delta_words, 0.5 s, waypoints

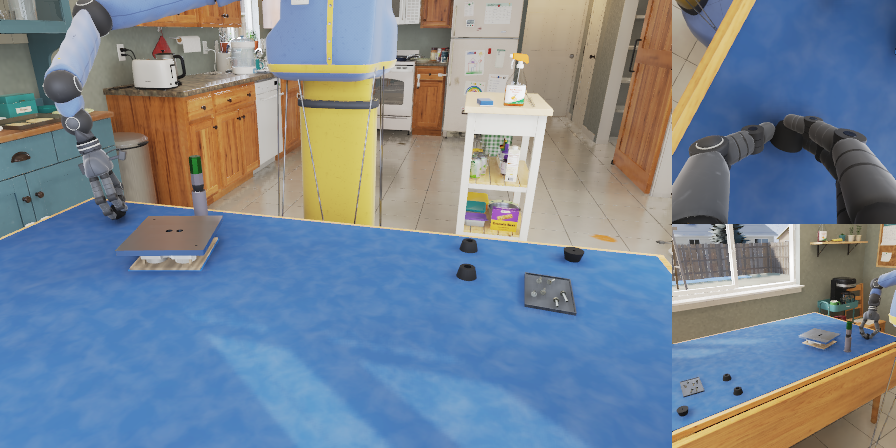R -647 486 1327, 27 96 2, 16 -3 -99, 21, tips 0 -23 175, 15 9 172, -15 33 179. Base. Camera 522, 0 38 93, 100 0 0

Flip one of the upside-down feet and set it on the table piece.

R left 3 down 1 away 1 tipnear 2 ccw 1 tipright 21 close 15t500525489i500495498m500463486
